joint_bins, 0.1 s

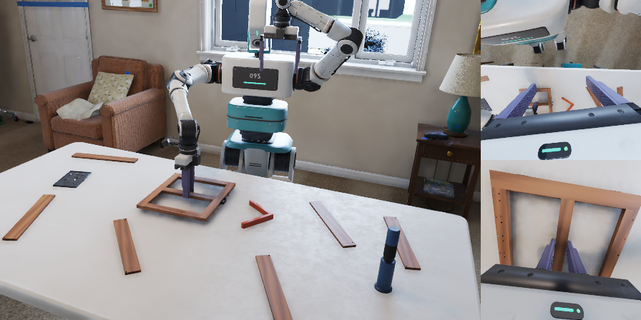R joints 93 9 -125 45 -62 68 125, 615 -155 30, 0 0 -100, -99 11 0, 28. L joints 134 31 -75 100 -42 115 -95, 281 118 462, 0 -1 -100, 0 100 -1, 128. Torso joints 323. Base. Camera 2025 334 767, -91 -19 -37, -21 98 3

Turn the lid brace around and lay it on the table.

130 129 128 130 128 130 129 28 128 128 128 128 128 128 128 255 128 128 128 128
